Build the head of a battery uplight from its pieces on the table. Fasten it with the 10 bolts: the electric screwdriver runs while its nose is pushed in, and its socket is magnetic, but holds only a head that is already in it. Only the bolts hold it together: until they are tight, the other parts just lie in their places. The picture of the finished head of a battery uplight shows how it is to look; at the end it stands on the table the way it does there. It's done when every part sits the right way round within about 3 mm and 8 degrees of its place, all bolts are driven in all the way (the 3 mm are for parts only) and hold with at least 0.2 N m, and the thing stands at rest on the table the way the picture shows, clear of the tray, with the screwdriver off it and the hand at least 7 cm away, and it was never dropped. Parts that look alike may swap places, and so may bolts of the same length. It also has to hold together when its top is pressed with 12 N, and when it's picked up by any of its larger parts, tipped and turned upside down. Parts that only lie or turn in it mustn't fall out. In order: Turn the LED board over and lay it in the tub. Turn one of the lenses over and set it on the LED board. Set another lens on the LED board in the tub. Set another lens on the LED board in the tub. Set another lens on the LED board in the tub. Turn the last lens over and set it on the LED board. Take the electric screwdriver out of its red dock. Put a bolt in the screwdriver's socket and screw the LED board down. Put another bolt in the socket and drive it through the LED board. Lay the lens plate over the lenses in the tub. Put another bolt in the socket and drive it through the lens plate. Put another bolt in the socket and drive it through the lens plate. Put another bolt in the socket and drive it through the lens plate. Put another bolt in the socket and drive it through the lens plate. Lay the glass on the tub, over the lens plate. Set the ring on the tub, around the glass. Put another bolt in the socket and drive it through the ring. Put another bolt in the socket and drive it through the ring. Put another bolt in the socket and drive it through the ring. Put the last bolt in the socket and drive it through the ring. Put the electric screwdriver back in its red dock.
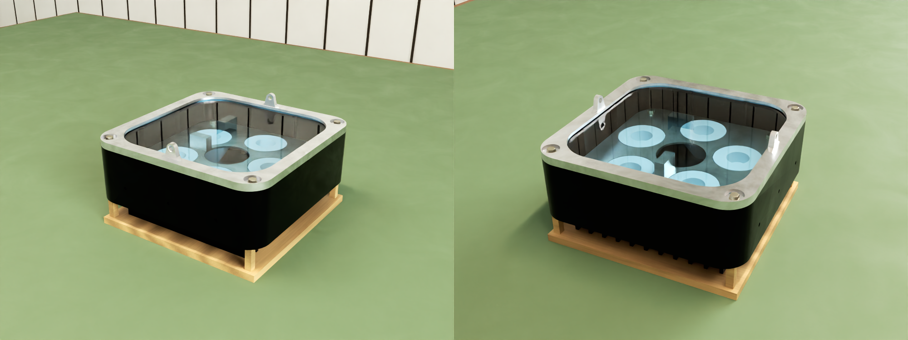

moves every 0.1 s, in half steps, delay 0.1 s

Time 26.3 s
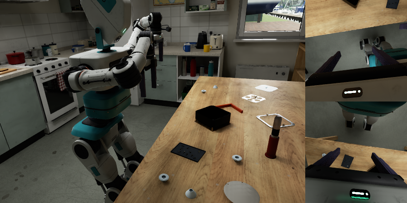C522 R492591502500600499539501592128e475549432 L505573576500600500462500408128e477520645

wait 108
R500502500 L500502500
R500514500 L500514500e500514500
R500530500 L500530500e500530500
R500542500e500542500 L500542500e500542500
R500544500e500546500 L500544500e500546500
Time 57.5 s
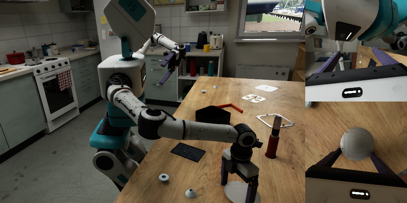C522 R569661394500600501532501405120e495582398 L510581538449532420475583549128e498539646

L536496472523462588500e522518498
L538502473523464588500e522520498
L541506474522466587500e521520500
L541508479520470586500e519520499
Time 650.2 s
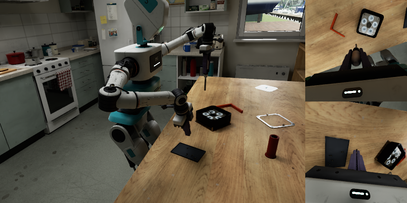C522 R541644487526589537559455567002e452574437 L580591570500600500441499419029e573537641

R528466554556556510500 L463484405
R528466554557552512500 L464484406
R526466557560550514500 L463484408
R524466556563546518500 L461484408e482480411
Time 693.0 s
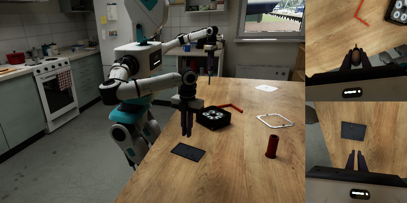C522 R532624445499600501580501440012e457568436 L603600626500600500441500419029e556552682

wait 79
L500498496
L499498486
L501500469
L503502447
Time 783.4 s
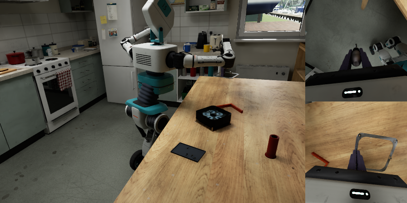C522 R636623671499600499563502577003e621577600 L492600774501600499553499415029e427564751

R491498534 L465498497500494500500 B500500553
R502500501 L497496496 B500500541
R513500471503506499500 L529498502499506502500 B500500524
R523500449503512499500 L556498505499512502500 B498500508
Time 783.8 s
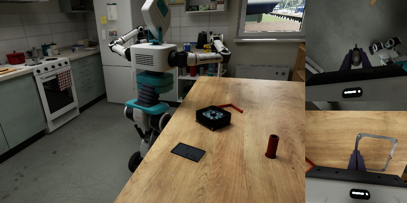C522 R629623690500600498552501586003e624576618 L472600773501600499564499423029e410564741

R525500441502512501500 L562498506502512501500 B492500500
R518500450501510503500 L550496504502510501500 B484500499
R507498470 L525496500 B474500500
L507498499501502498500 B465500500
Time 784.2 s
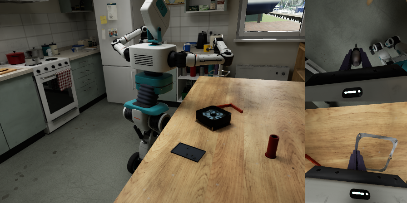C522 R629623675499600499558501582003e621577602 L478600769500600499559499419029e415562741

R498498495 L501498498 B457500500
R499498497501500498500 B450500500
B445500500
B440500500
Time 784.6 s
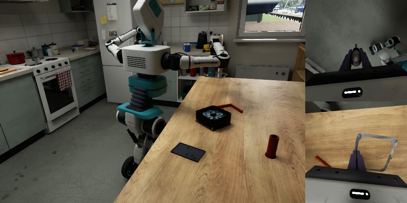C522 R616623658499600499558501582003e608577585 L465600752500600499558499419029e401562724

B436500500
B433500500
B432500500
B432500500
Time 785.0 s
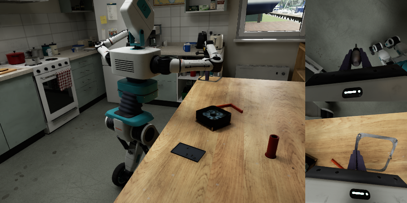C522 R597623635499600499558501582003e589577563 L447600729501600500558499419029e383562701

B434500500
B437500500
B440500500
B444500500
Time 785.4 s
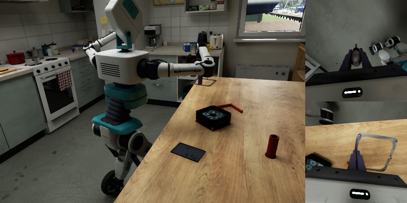C522 R579623613499600499558501582003e572577540 L429600707501600500558499419029e365562679

B450500501
B458500501
B466500500
B474500499
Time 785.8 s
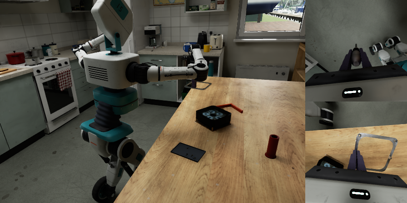C522 R567623598500600499557501582003e560577525 L417600692501600500559499419029e353562664

B483500500
B492500500
R503500499 L505500503 B498500495
R508500486500504500500 L517500502500504500500 B500500482
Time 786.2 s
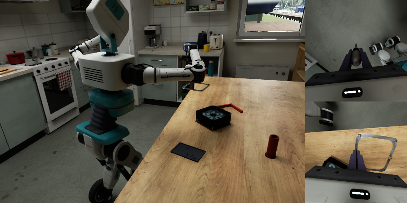C522 R565623594500600499558501582003e556577521 L415600688501600500558499419029e351562661

R513500464500508500500 L536498501500508500500 B500500467
R516500445502512501500 L555496500500510500500 B500500453
R514500440502512501500 L561498496502512501500e548482512 B500500442
R512500445500510500500e493492451 L556498494502510501500 B500500434
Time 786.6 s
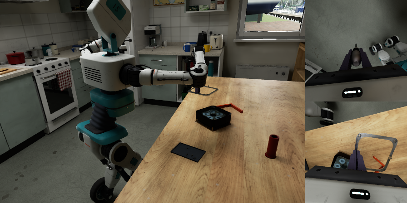C522 R572623564499600500574500567003e551578494 L445601687500600499540499408029e376560672

R505500457499508502500 L541496492500508500500 B499500431
R499498472500506500500 L526498494501506498500 B499500432
B500500436
R501498507500498500500 L494498503501498498500 B500500443
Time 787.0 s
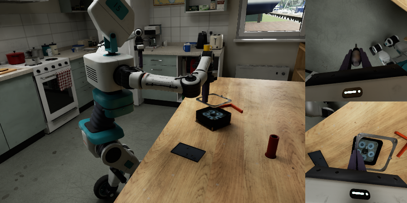C522 R572623526499600500588500547003e535576463 L480600677500600500516500401029e408557678

R503500524499496502500 L479498509500494500500 B500500454
R504498539498492499500 L465498515500492500500 B500500468
R507498554498490499500 L451500524498490499500 B500500484
R510498562498488499500 L443500526498488499500
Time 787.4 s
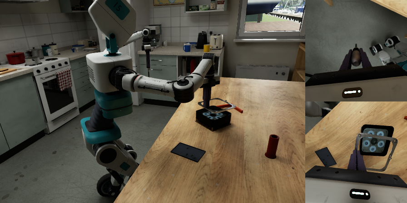C522 R571623519498600500591502542003e530576459 L486600675500600500511500401029e415559680

R510498558499488497500 L446498523498490499500
R506498540501492498500 L465498515500492500500
R502500517 L484498505
R502502505 L493498501
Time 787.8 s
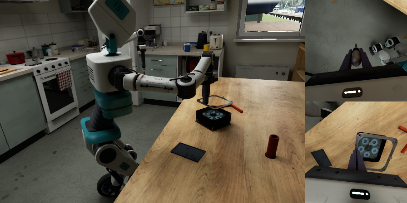C522 R572623528499600499588501548003e533576466 L478600678501600499517499402029e407561681

hold
L500498500
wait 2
L500498500
hold
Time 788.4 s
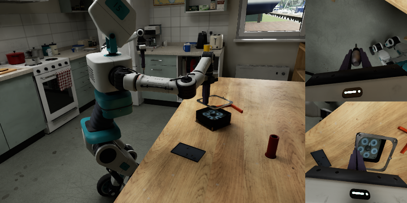C522 R572623528499600499588501548003e533577466 L478600678501600499517499401029e407561681

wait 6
R500504500
R499516502
R497530501
R497540501
R498544499500498500500
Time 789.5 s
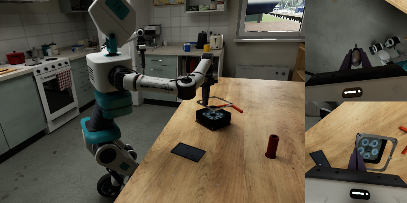C522 R572628529499600499588501548003e533579466 L478600678501600499517499401029e407561681

R500542500
R500532500
R501520498501500498500
R501510498
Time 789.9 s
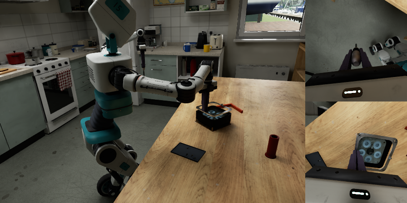C522 R572636529499600499587502549003e532582465 L478600678501600499517499401029e407561681

R500504500
hold
hold
hold
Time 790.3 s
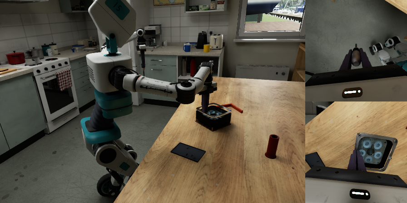C522 R572637529499600499587501549003e532582465 L478600678501600499517499401029e407561681

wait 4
R500500500
R497504501500500496500
R495508502499500493500
R495508502499500493500
R497508501
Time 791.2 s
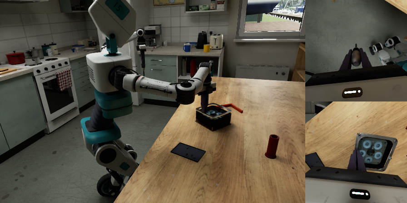C522 R571638529503600499587498549003e532582464 L478600678501600499517499401029e407561681

R498510499498500499500
R501508498
hold
R503502499
